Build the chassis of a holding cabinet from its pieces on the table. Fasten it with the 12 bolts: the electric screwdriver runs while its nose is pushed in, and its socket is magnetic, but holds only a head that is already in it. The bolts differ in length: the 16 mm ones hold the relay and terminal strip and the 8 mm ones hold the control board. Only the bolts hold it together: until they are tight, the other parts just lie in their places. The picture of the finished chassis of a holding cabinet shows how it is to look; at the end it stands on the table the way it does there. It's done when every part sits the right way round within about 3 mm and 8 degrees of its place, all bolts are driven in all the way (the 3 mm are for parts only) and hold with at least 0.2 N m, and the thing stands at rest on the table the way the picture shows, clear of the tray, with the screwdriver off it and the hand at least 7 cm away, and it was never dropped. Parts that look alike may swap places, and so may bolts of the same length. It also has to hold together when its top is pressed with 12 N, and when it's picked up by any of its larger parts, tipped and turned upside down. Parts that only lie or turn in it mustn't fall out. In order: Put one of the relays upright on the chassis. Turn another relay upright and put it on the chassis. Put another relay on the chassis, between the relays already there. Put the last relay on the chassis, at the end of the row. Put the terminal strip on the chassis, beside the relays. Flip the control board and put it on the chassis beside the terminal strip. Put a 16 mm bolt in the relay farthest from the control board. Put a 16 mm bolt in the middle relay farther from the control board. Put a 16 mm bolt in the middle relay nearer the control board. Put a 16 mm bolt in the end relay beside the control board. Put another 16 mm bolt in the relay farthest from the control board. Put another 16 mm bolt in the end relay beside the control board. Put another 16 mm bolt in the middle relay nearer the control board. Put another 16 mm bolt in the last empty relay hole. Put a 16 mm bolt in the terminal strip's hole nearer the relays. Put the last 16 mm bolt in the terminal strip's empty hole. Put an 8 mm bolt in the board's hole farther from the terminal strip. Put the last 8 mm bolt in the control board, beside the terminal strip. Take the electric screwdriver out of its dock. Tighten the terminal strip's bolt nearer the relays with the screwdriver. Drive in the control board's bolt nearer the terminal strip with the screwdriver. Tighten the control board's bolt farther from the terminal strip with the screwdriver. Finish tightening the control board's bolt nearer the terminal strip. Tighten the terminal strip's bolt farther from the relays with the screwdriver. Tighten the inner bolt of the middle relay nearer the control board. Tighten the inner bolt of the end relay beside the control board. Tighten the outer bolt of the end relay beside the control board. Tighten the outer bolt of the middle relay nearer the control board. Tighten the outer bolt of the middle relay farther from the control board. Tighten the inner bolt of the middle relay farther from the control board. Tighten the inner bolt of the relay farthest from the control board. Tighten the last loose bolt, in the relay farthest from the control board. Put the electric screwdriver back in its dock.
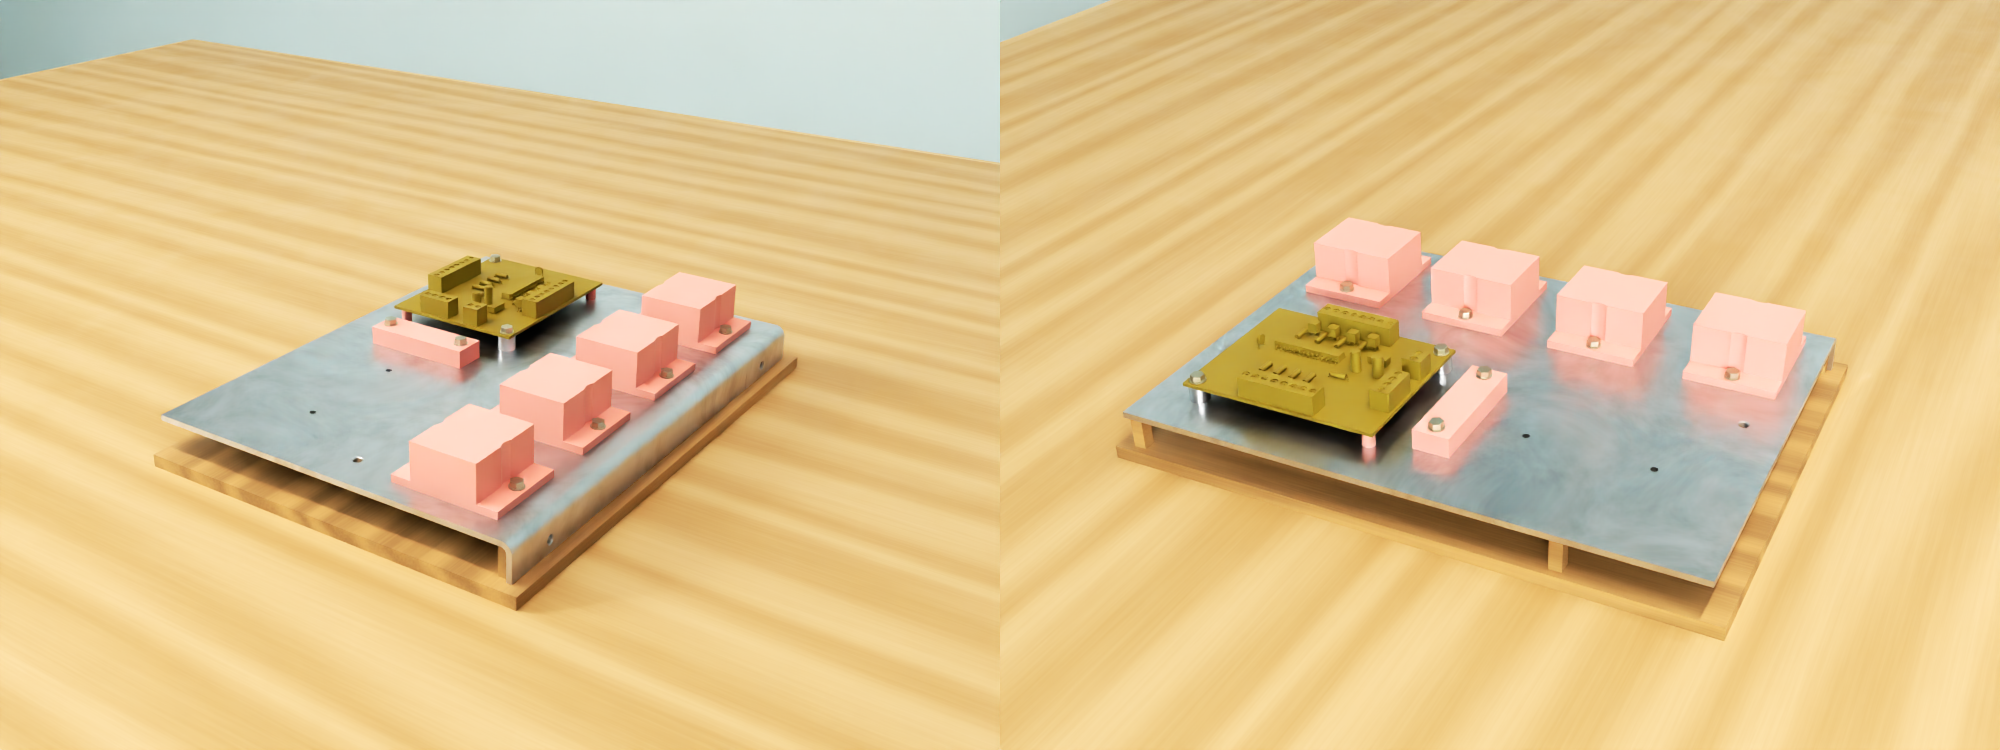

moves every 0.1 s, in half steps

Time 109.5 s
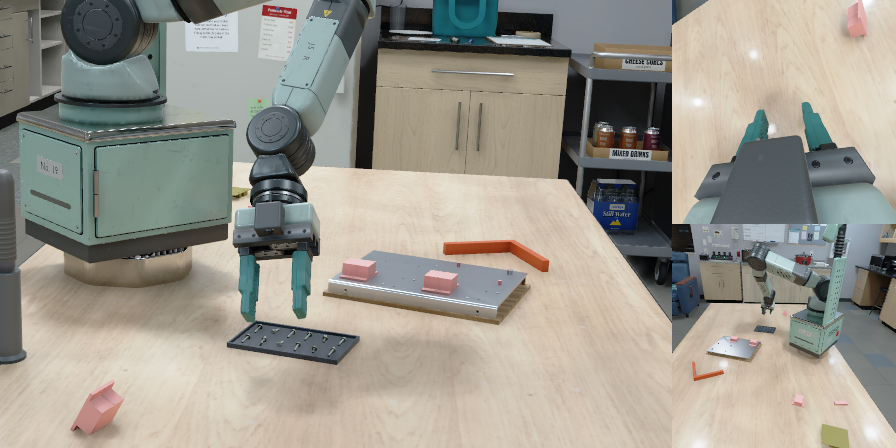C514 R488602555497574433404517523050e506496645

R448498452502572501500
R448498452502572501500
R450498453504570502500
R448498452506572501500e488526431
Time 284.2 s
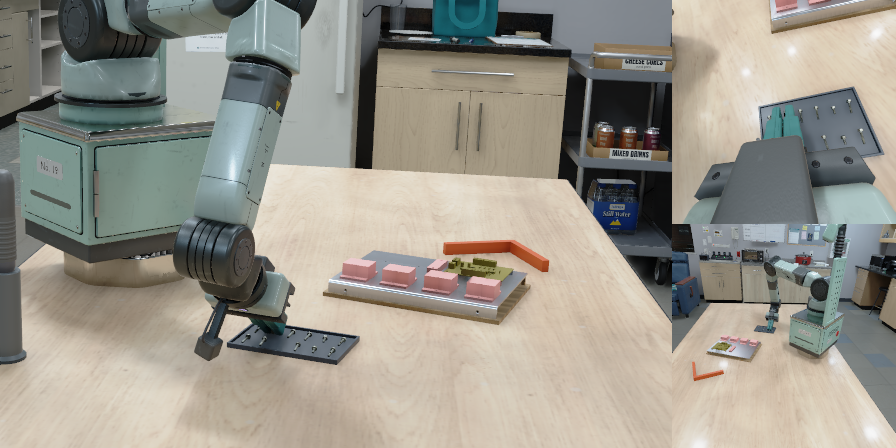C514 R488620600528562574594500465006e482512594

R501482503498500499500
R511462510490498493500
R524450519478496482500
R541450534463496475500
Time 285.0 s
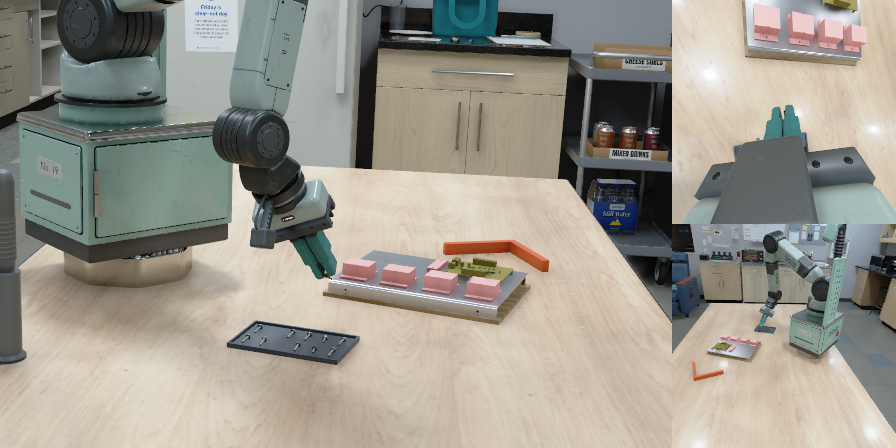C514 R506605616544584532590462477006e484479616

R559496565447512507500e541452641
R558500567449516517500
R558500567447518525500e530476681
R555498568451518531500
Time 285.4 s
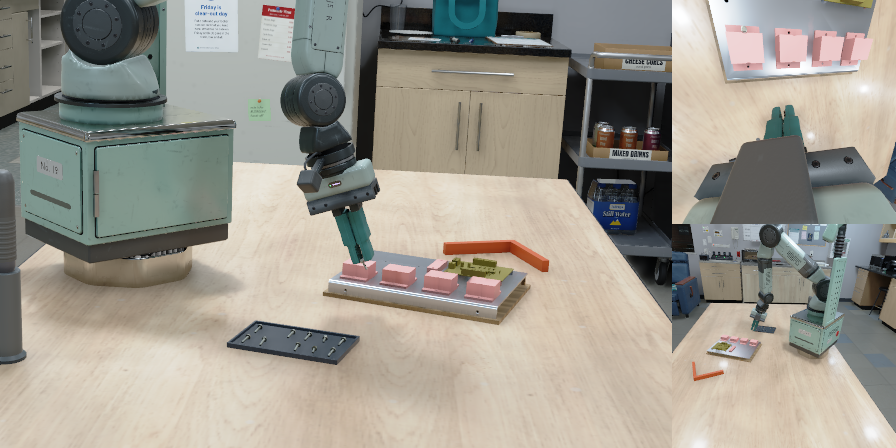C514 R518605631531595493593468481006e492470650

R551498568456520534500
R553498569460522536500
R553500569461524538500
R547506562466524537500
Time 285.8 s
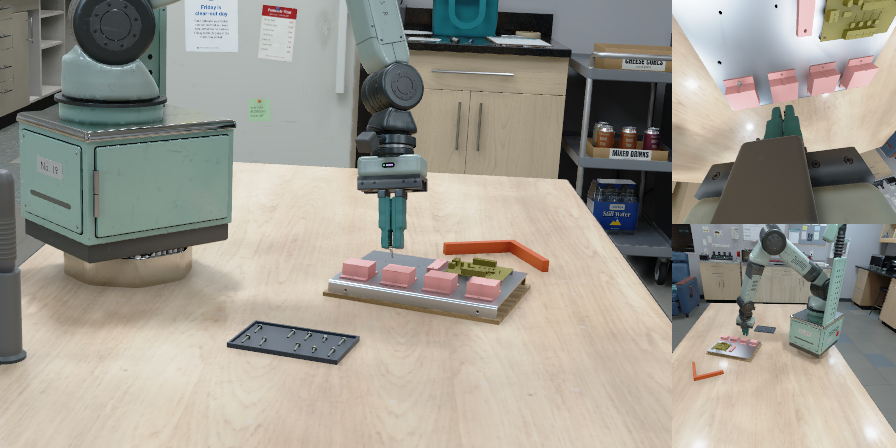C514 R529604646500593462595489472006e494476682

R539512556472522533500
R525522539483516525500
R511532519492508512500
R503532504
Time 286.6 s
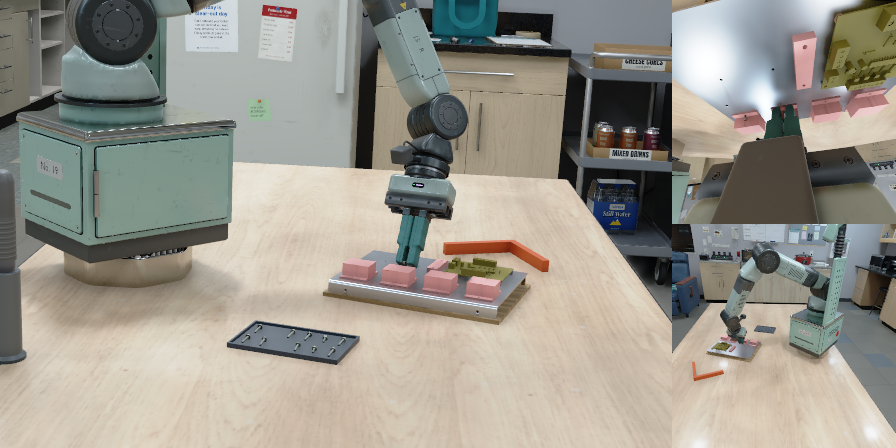C514 R533613653482586453593499463006e502493690

R500502500
hold
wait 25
R498500499499500502500
R498502499497498501500
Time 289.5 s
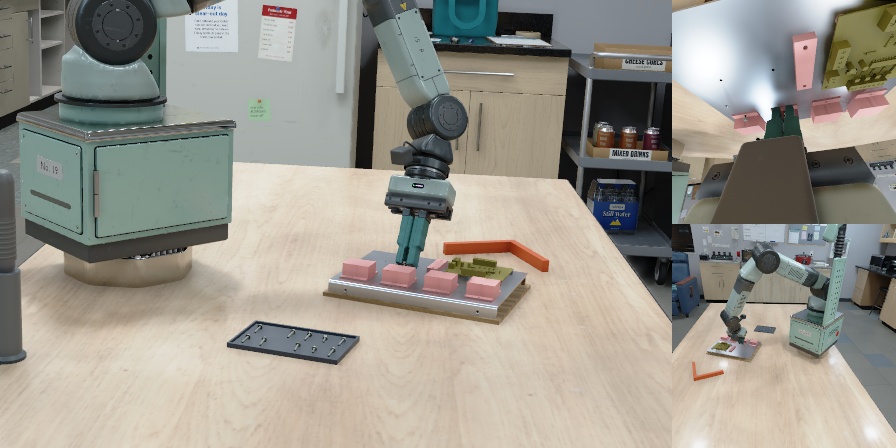C514 R533613653482586453593500463006e502493690

R500504500
R500504500
R500506500
R500506500
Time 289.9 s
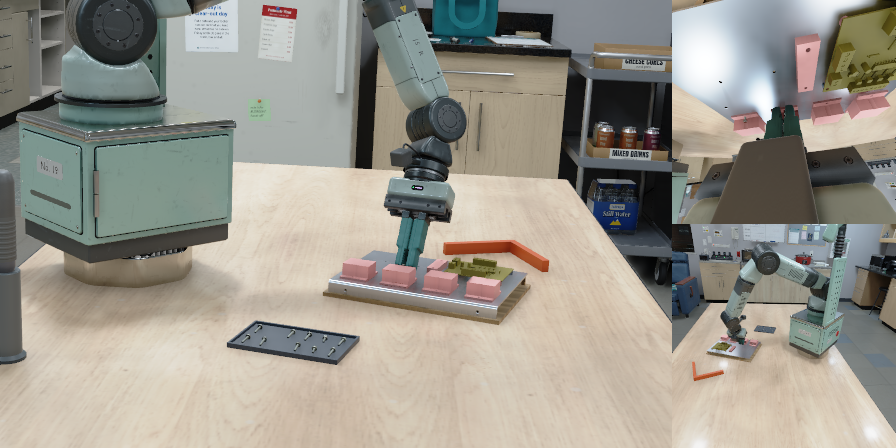C514 R533614653482586452593499464006e502494690

R500504500
hold
hold
hold
Re503498490
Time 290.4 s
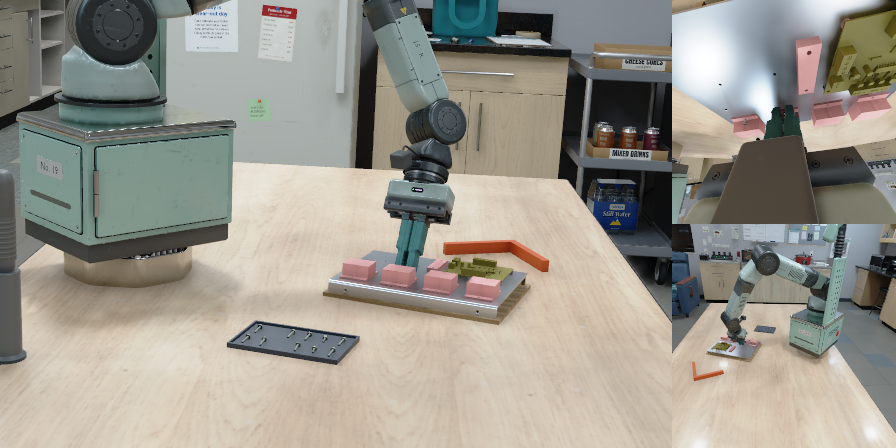C514 R533615653482586452593499464006e502494690

hold
hold
R500500500
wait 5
R500502500502500501500
R500504500504500500500
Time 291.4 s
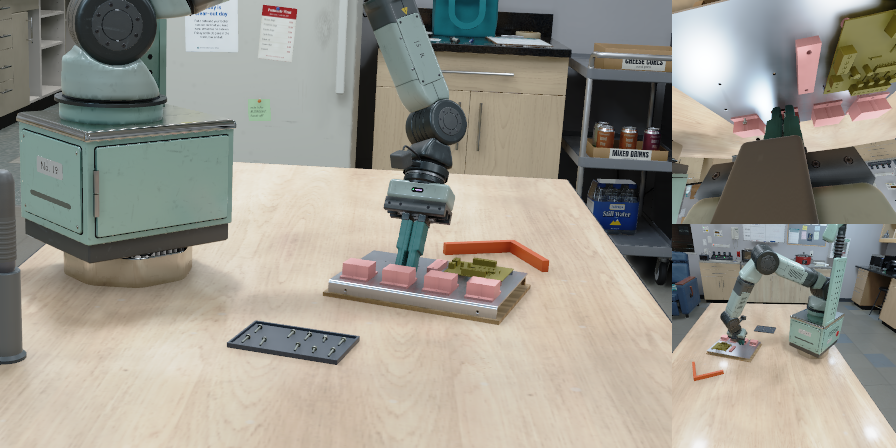C514 R533615653482586452593500464006e503494689

R501504498
R501502498500500500515
R500502500500500500505
hold
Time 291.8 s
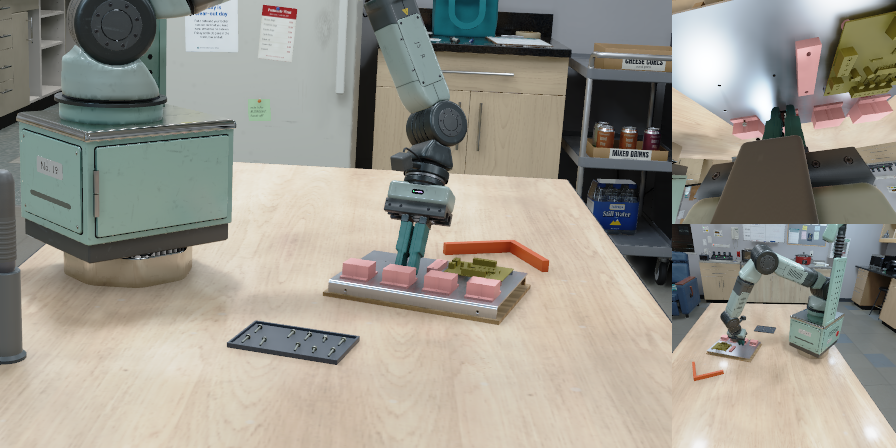C514 R533615653482587454593500464016e503494688

hold
hold
hold
hold
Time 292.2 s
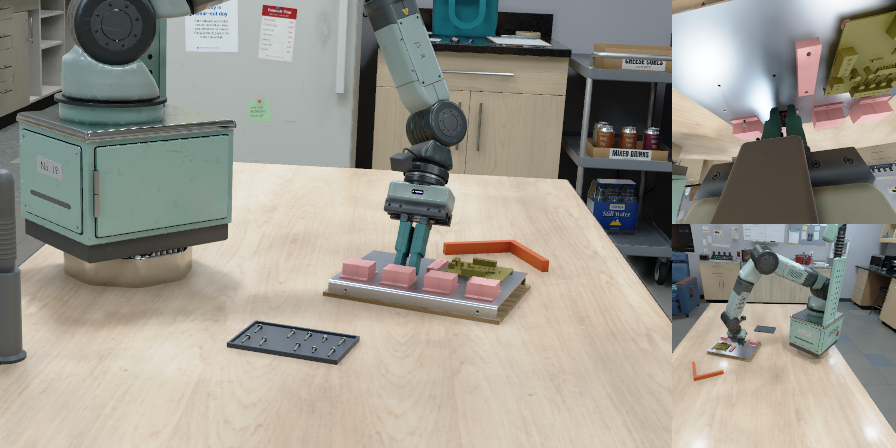C514 R533615653482587454593500464011e503494688

hold
hold
hold
hold
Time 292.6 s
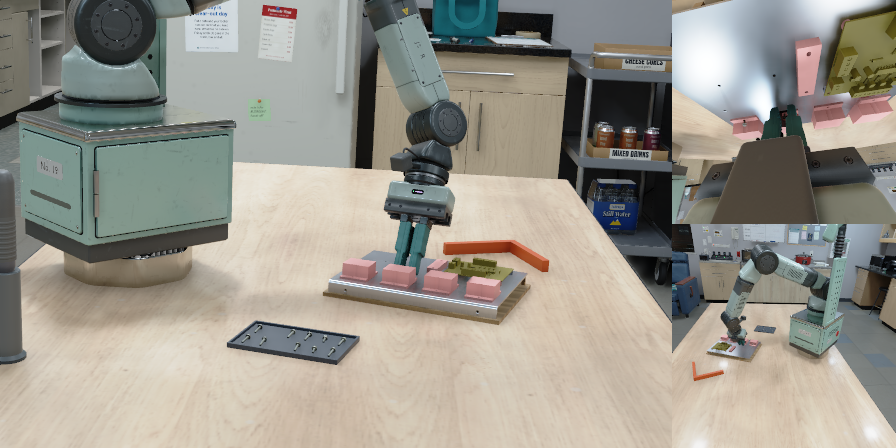C514 R533615653482587454593500464011e503494688

Re505496476
hold
hold
hold
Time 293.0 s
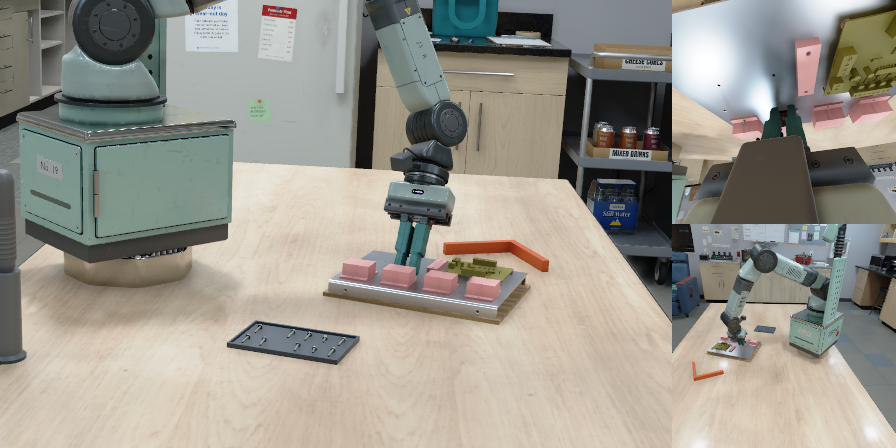C514 R533615653482587454593500464011e504493685

hold
hold
hold
hold
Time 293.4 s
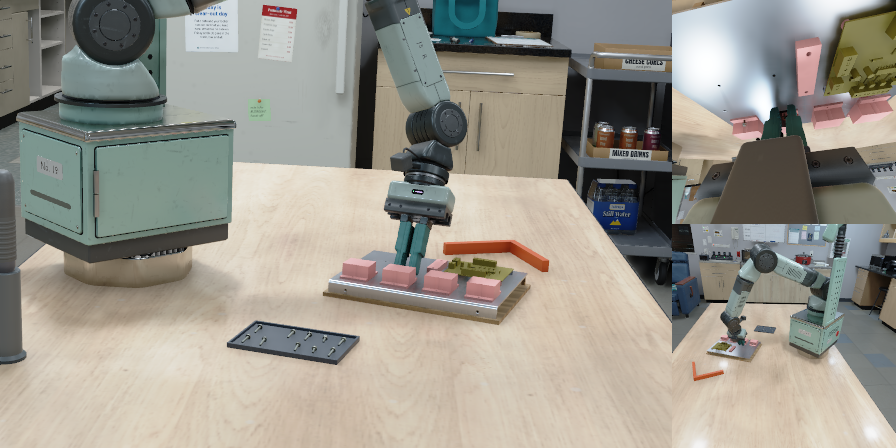C514 R533615653482587454593500464011e504493685

hold
hold
hold
hold
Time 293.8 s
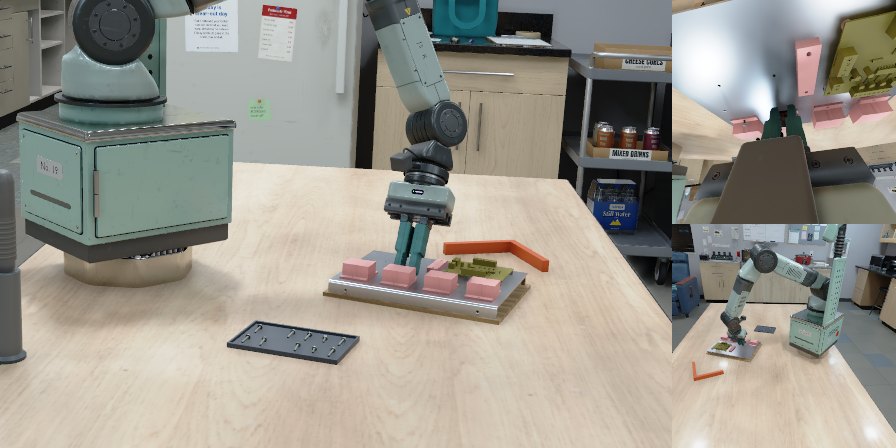C514 R533615653482587454593500464011e504493685

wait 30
R500498500
R500488500
R499474497500504500500
R496460487506518496500
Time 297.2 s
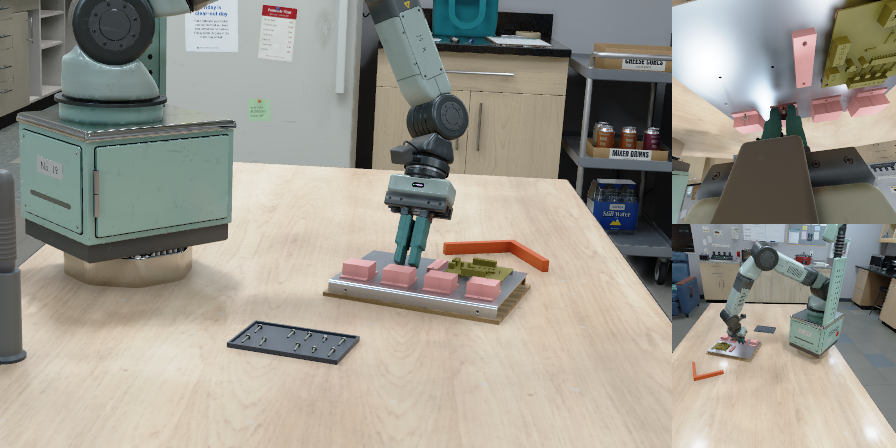C514 R533612652481587455592500462011e503491684

R492454471514534494500
R487466455521550488500
R481482448524560483500
R479490445521564479500
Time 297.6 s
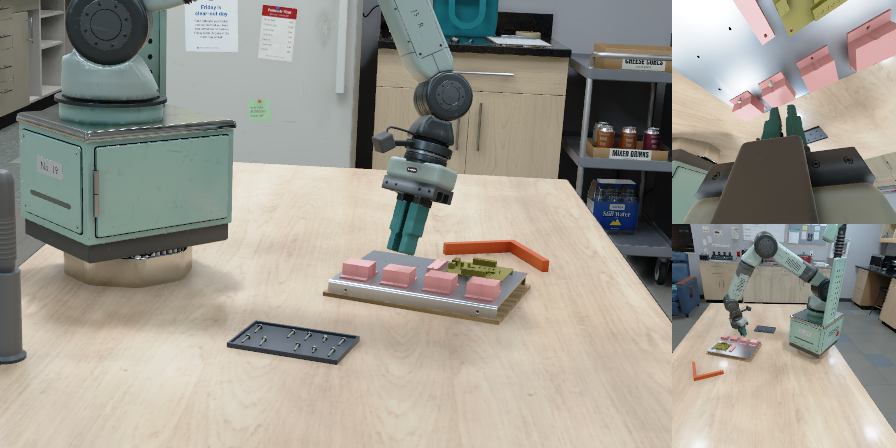C514 R530605642478595477570499429011e500481667

R478496446521564477500
R476500445517564475500
R475500443514566471500
R478500446511564470500
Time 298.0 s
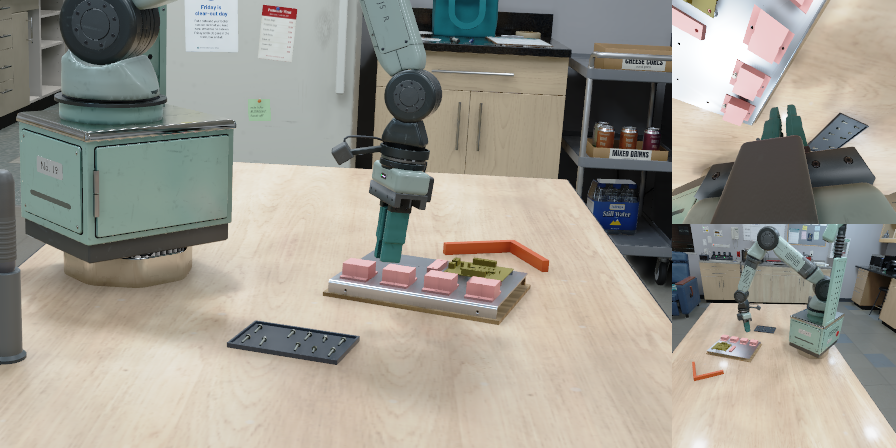C514 R524605630492600497528499404011e495475648

R476500445508564470500
R473500446504566470500
R475500447500564469500
R474500449496564469500
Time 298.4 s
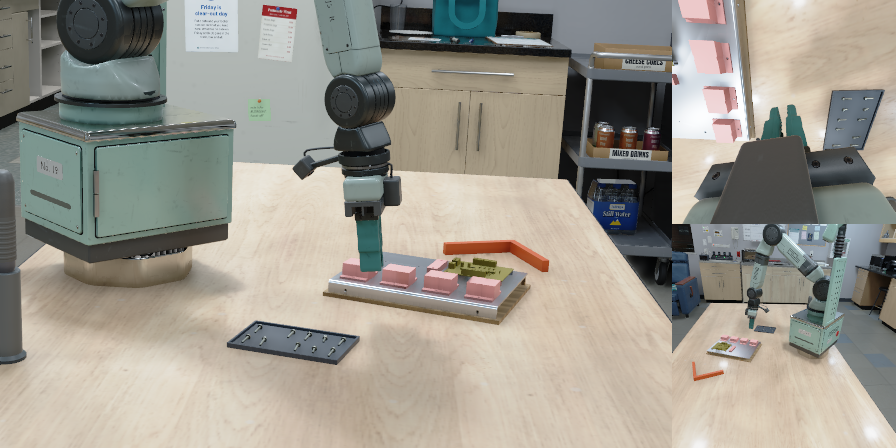C514 R519605619515599497478500402011e487470633

R472500448490564470500
R471500450487564473500
R469500451484564474500e484506465
R469500451481562475500
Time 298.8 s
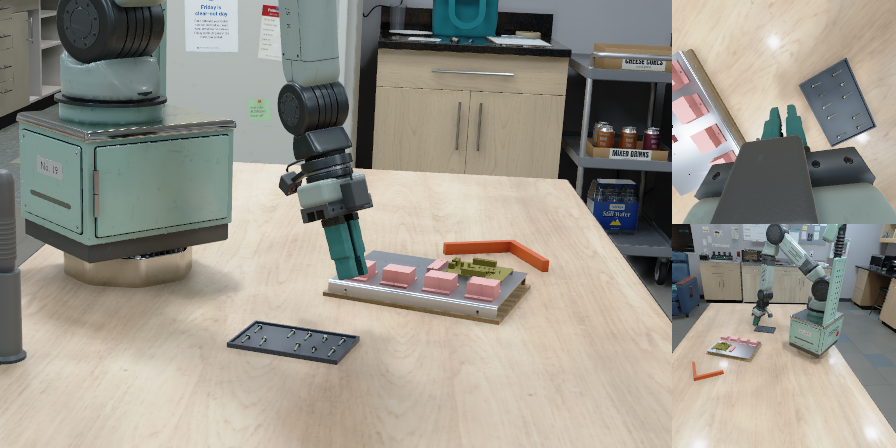C514 R512605608528593475434500425011e481470624

R469498451478564478500
R469498451474564480500
R467500450472566484500
R466502452472564488500
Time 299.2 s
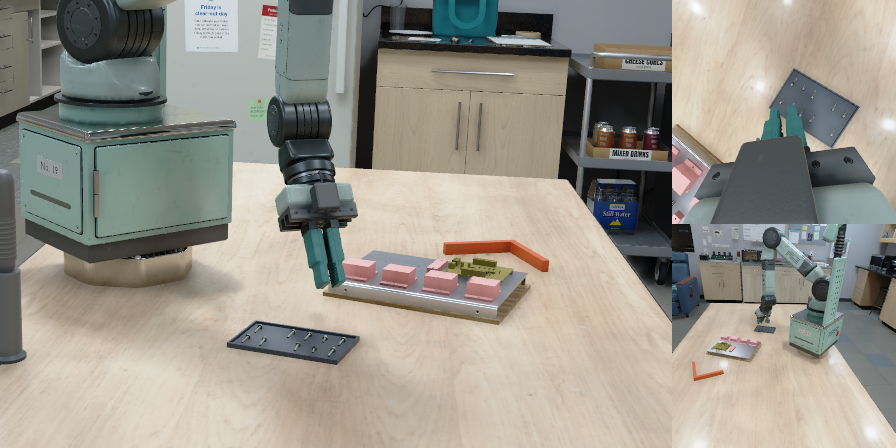C514 R504605597520581445406500466011e486475623

R468504453470564492500
R469510455469562495500
R470516458470558498500
R474528467475550501500
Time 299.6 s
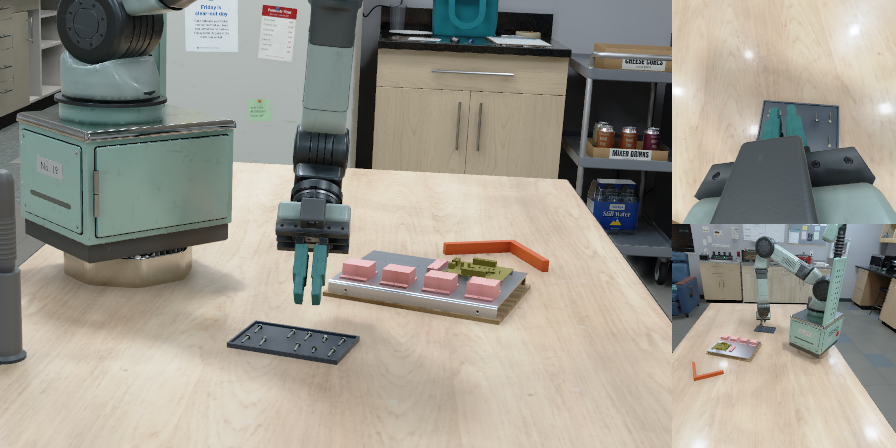C514 R497608587493567426401501510011e496485629

R481536475483538503500
R491534487490520502500
R499528497
R502516501
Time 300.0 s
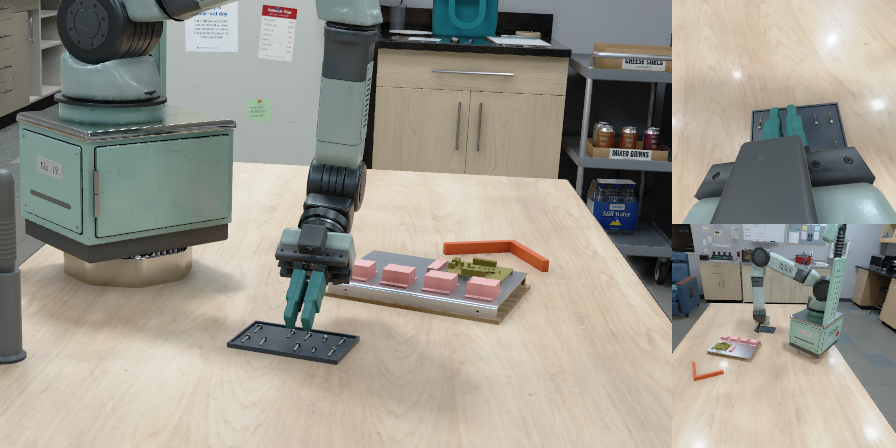C514 R495614585482562423403500524011e501496629

hold
R502500501500500500500
hold
hold
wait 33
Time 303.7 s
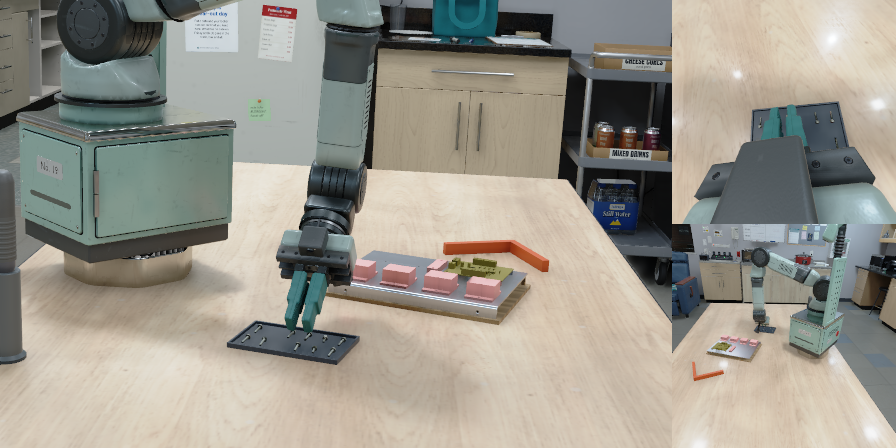C514 R495615585482562423403500523011e501497629

R498504499
R498512499
R498520499
R500522500
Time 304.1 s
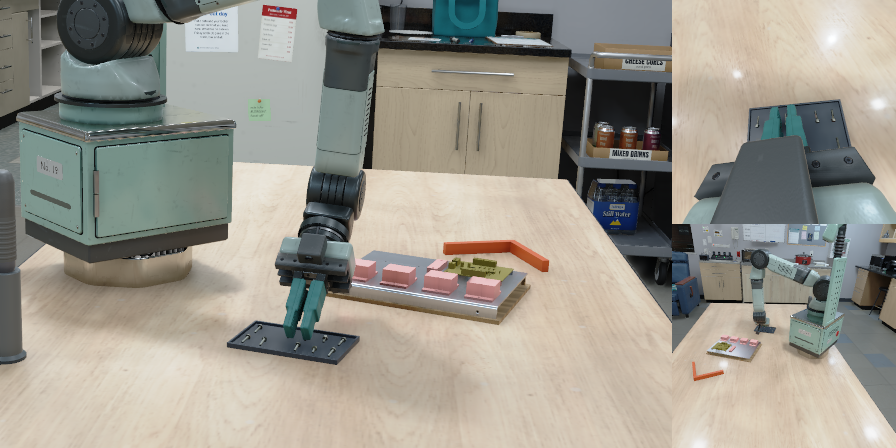C514 R495618585482562423403500524011e502499629

R500518500502498501500
R502512501
R500506500500500500489
hold
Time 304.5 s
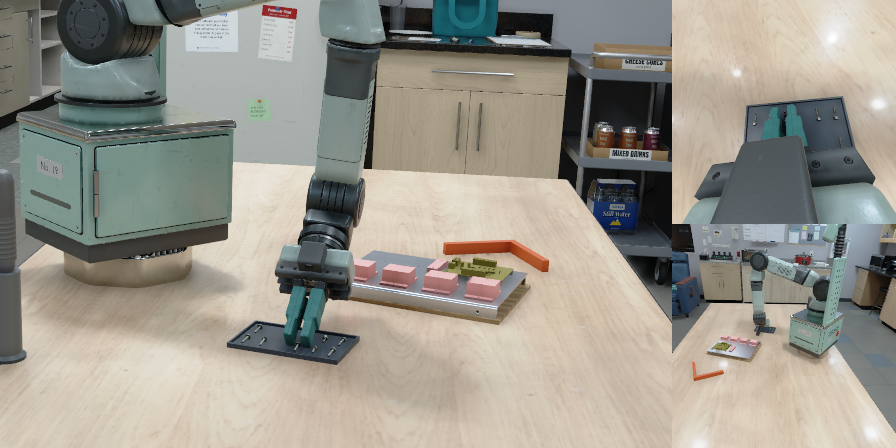C514 R495620585482562423403500523010e503502628

hold
hold
hold
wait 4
Re507502517
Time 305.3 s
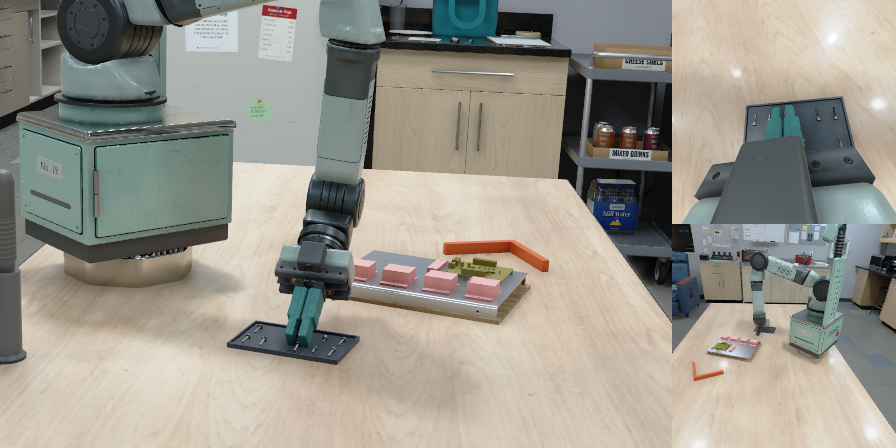C514 R495620585482562423403500523006e503502628

hold
hold
R500502500
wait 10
R500496500
R500486500
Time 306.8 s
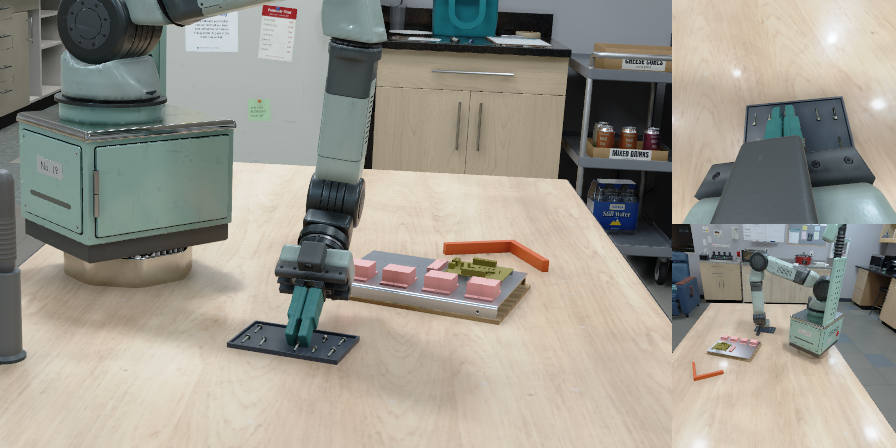C514 R495619585482562424403500523006e504502631

R506466505504492500500
R518448513510478498500
R527444522519462498500
R537452530524448501500
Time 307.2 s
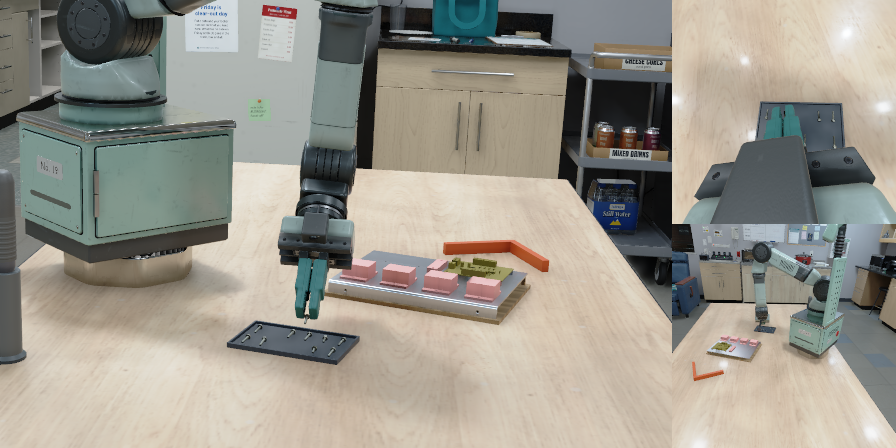C514 R499610588495568427400500507006e499488632

R540464536528440503500
R540476540530438506500
R542484541531436509500
R542492541528438512500
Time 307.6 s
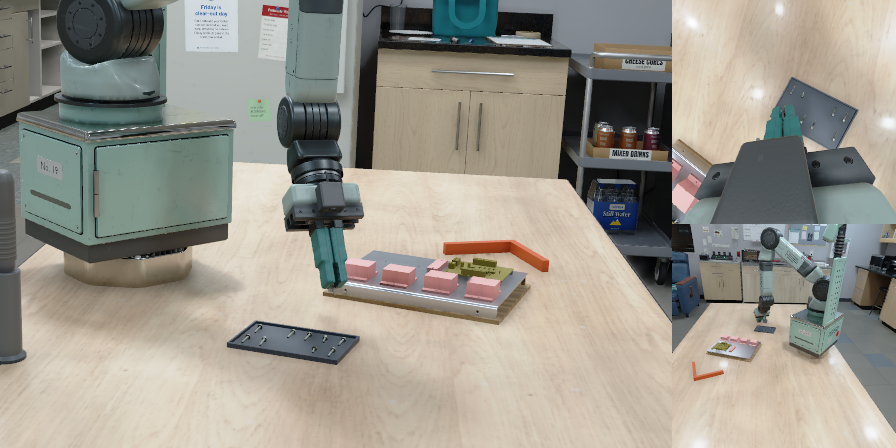C514 R508604596521582448408499461006e488474628

R544498542526438515500
R544500542524438519500
R542498541522438522500
R541498543520438523500
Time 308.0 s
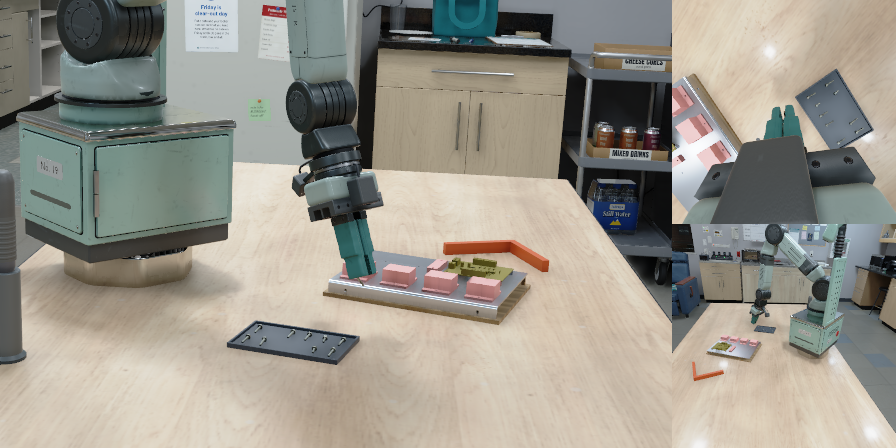C514 R517603606527593476437499423006e483469627

R542498546516438526500
R540500545512438529500
R538500546510438530500
R538500546505438530500
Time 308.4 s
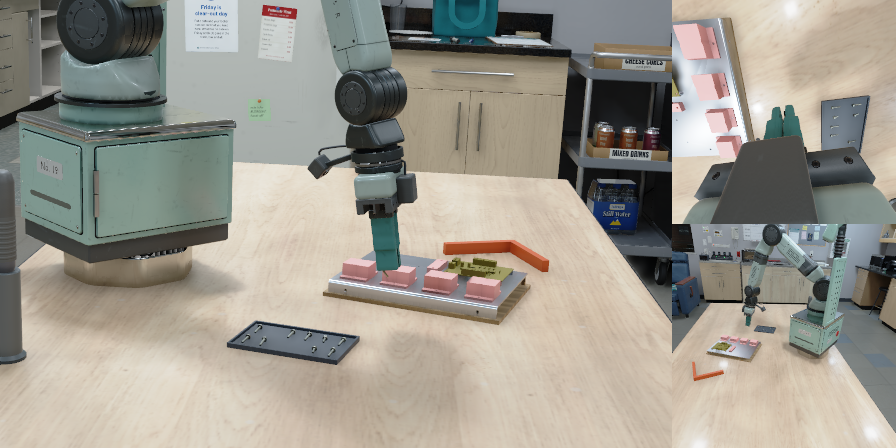C514 R526603616513599496481499402006e488471634

R538500546501440530500
R540502549498438530500
R537502547495440529500
R535500547490438529500
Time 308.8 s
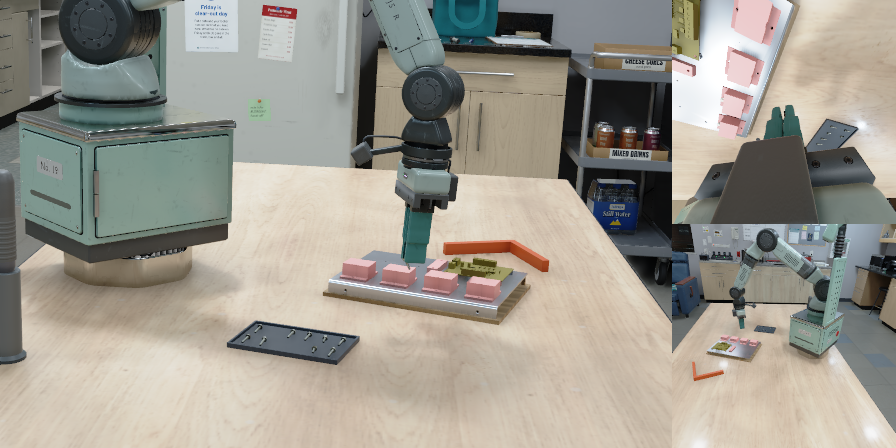C514 R534603626491600496527499404006e496477645

R535502547487438527500
R534504548485438526500e532542579
R533506550481438524500
R533508550479440521500
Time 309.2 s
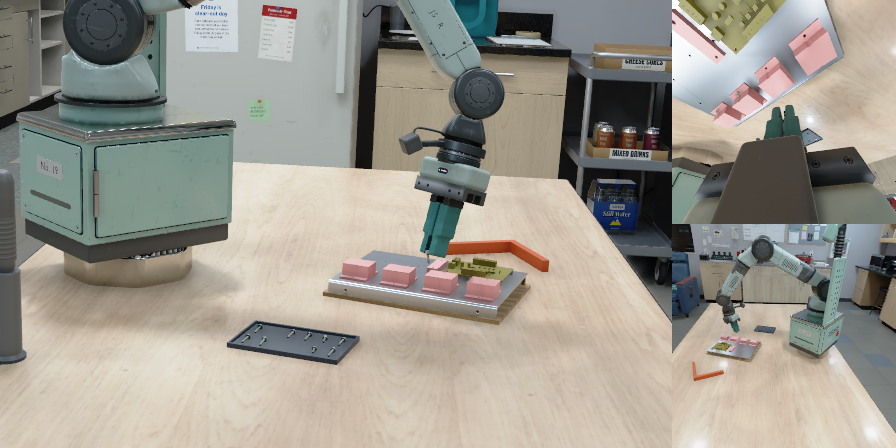C514 R542603636477595477569499428006e503486661

R529512548479446516500
R523516543480452512500
R519522534485462508500
R511532523489474504500
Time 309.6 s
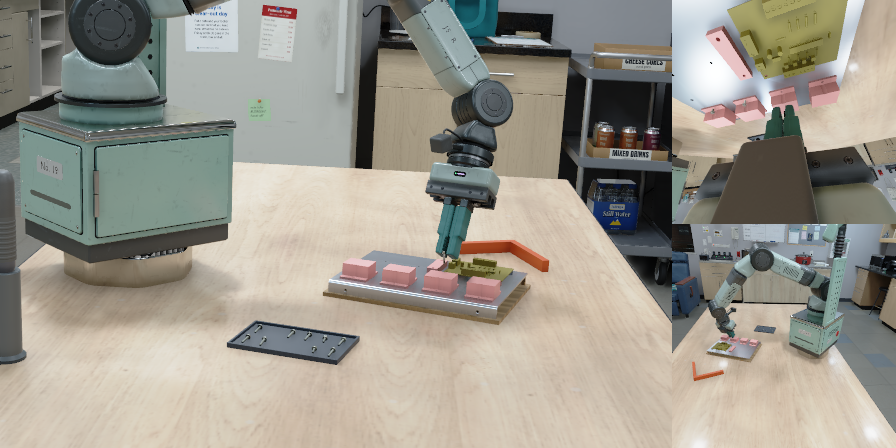C514 R548607646480588456590499457006e506494676

R504532509495488502500
R501526503497496501500
R500518500
R500510500
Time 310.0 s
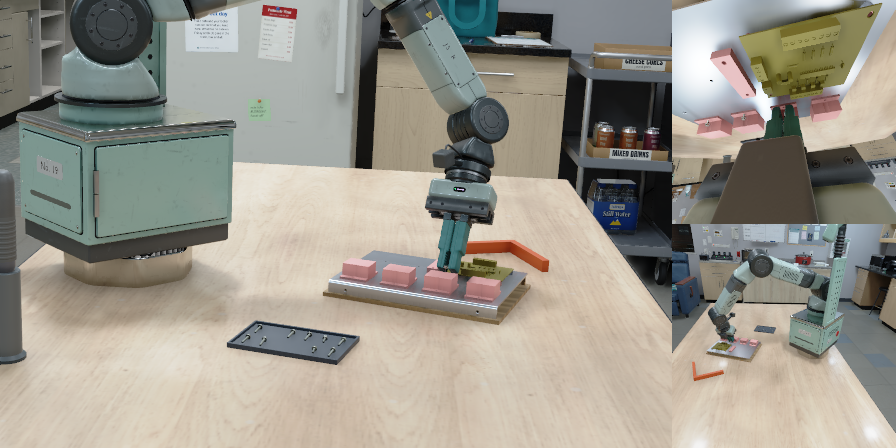C514 R548613647482586452593499463006e507499679

R500506500
hold
hold
hold
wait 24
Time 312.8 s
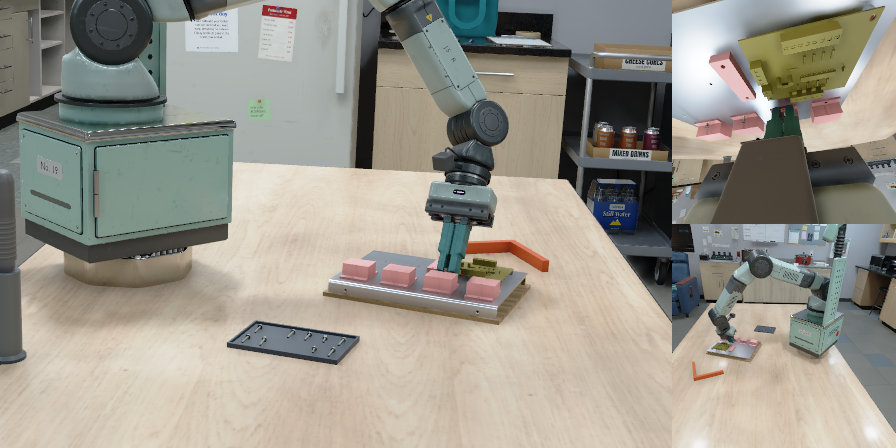C514 R548613647482586452593499463006e507500679

R500500500499500502500
R498502499498502504500
hold
R500504500
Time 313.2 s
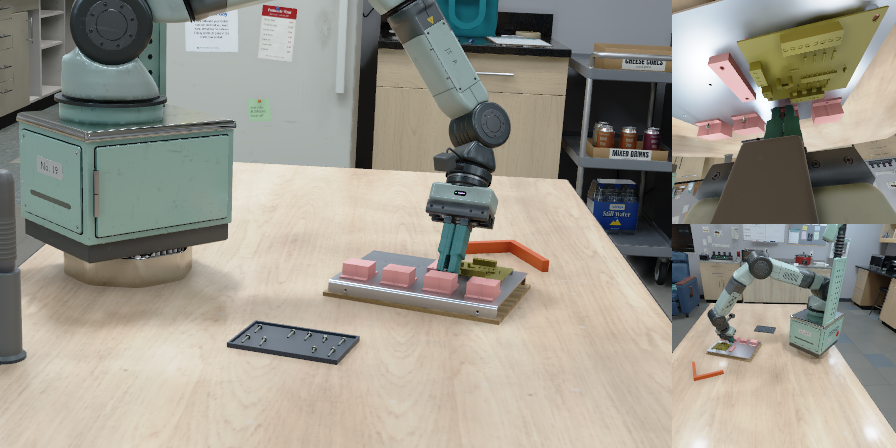C514 R548614647480585452592500462006e508501679

R500506500
R500506500
R500504500
hold
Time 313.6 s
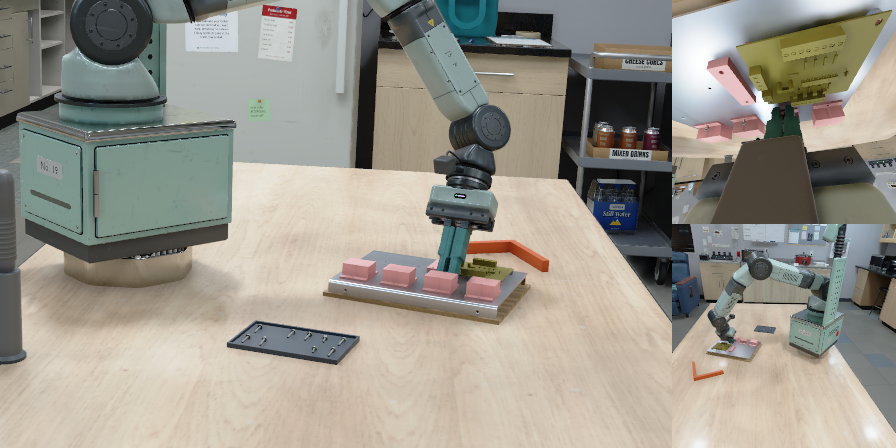C514 R548615647480585452592500462006e508502679

hold
hold
Re502498487
hold
hold
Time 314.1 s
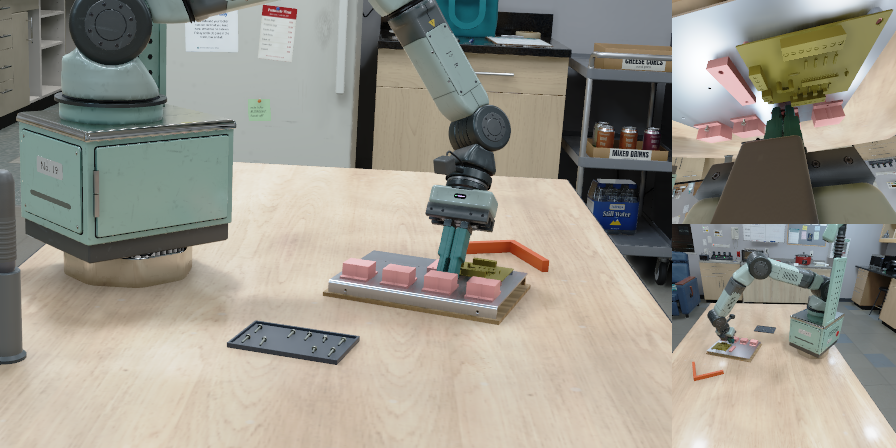C514 R548615647480585452592500462006e508502677

hold
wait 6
R500502500
hold
R500502500500500500515
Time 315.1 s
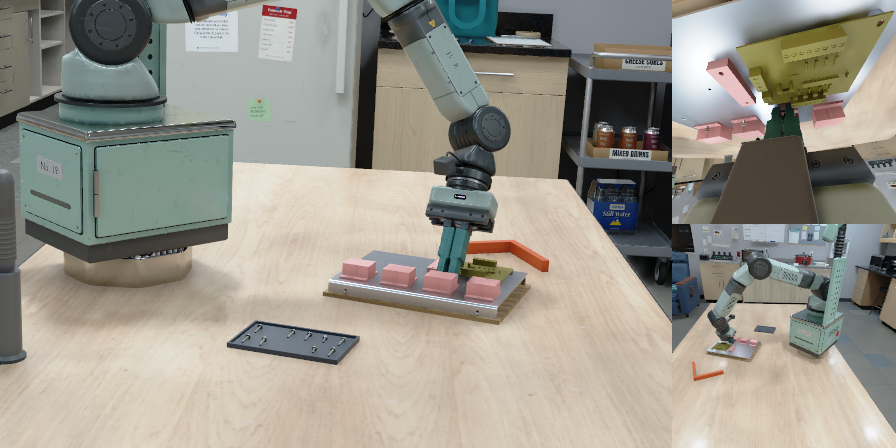C514 R548615647480585452592500462006e508502678

R500502500500500500505
hold
hold
hold
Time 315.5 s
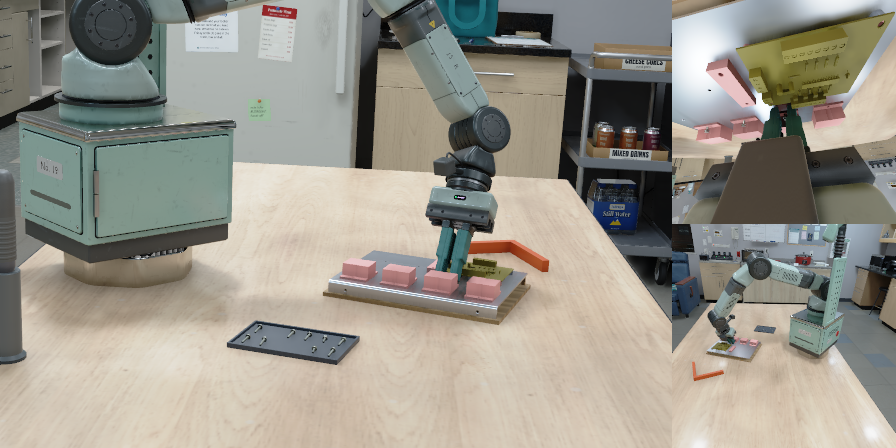C514 R548615647480585452592500462011e508502678

hold
hold
hold
hold
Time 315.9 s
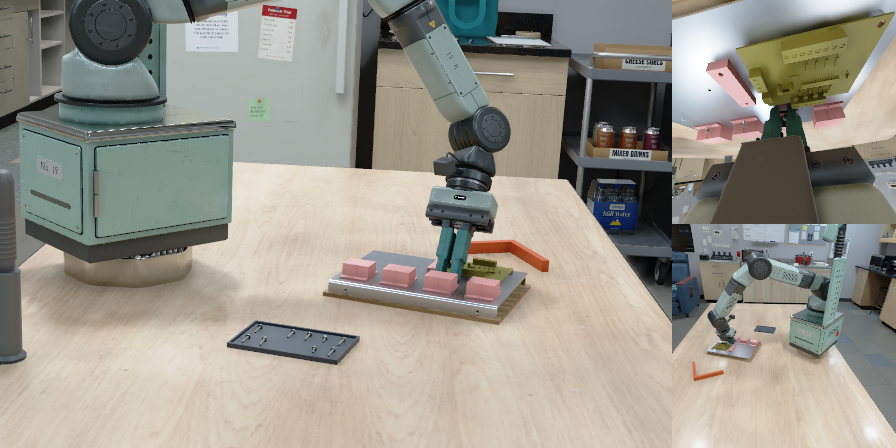C514 R548615647480585452592500462011e508502678

Re502496487
hold
hold
hold
